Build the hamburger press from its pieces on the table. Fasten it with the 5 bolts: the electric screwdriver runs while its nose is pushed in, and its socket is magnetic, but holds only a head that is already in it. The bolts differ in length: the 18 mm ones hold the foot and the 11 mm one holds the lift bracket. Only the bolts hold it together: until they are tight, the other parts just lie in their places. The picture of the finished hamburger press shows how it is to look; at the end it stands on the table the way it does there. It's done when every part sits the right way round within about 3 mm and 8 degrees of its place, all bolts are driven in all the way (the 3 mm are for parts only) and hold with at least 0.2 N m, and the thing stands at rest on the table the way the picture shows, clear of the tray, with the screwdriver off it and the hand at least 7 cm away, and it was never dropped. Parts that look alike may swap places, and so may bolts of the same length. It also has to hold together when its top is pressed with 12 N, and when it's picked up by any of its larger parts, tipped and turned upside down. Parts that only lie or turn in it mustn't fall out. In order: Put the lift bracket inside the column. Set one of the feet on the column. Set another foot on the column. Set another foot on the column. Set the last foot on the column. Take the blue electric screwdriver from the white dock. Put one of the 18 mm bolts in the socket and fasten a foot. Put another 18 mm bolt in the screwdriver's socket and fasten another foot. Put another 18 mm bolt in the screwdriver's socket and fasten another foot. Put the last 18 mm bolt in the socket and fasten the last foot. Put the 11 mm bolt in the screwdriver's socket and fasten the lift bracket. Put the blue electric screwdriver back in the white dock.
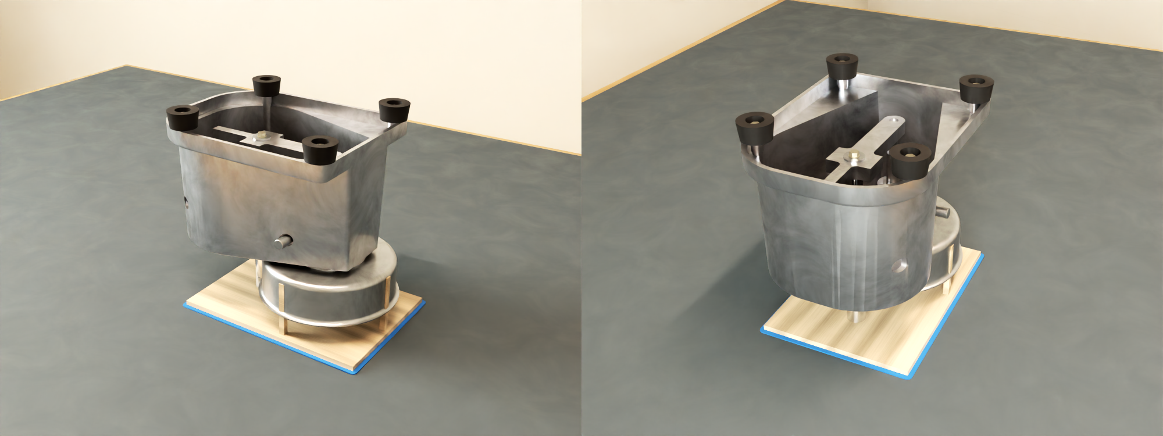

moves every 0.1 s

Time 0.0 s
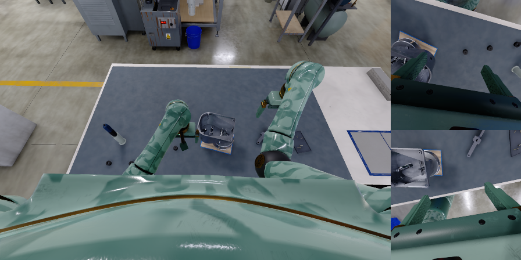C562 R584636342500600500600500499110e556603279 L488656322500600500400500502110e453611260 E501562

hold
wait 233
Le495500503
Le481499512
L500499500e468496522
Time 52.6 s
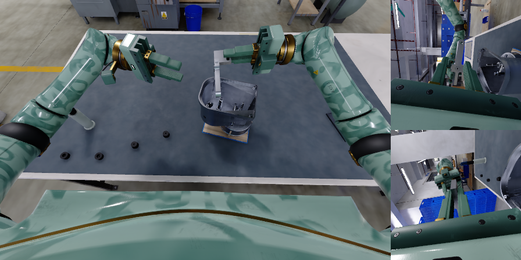C562 R519567345401511501511599512009e607582283 L494566328594506468500598518032e402581289 E501562

R463487494505500510500
R469490494504500507500
R478494495503500505500
R486497497502500503500
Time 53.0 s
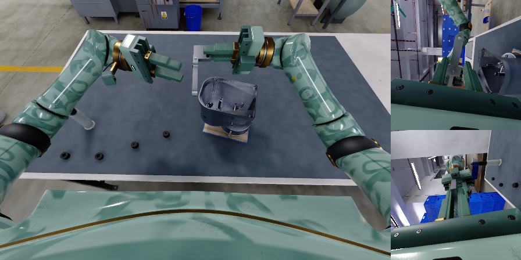C562 R507563343400501502501598517009e598588284 L494566328594505468500598518032e402581288 E501562

hold
R498499499
hold
hold
hold
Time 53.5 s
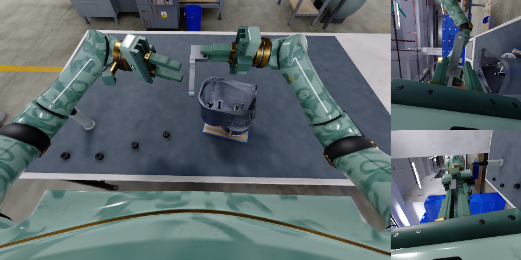C562 R506563343400501502501598518009e596588284 L494566328594505468500598518032e402581288 E501562

R501499500499500501500
hold
R500500499 L501499500500500500503
L505500499
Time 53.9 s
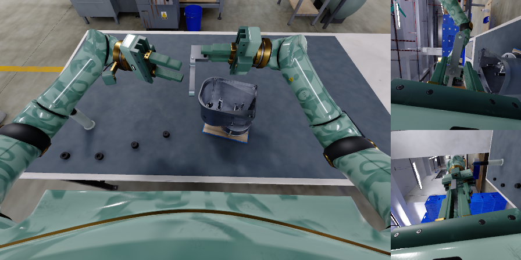C562 R506563343400500502501599517009e596589284 L494566328594505468500598518034e402581289 E501562

L511500497500500499494
L515500496
L515500495
L512499495
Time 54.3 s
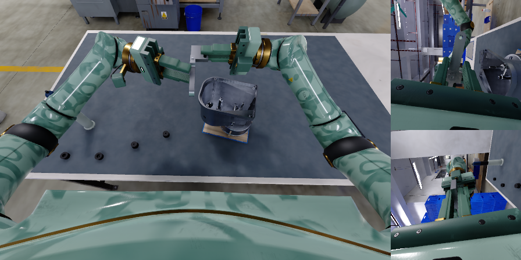C562 R506563343400500502500599517009e596589284 L500566327594505468501598517028e405583289 E501562

L508499496
L504500498
hold
hold
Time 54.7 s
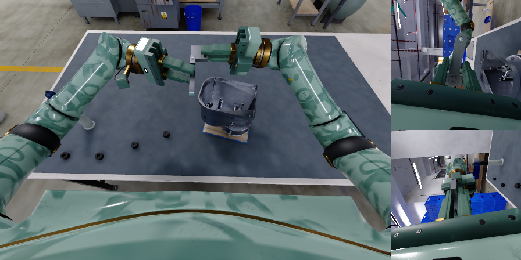C562 R506563343400500502501599517009e596589284 L502566326595505468501598517028e406583290 E501562

L500499499500500499472
hold
L500499500500500500500
hold
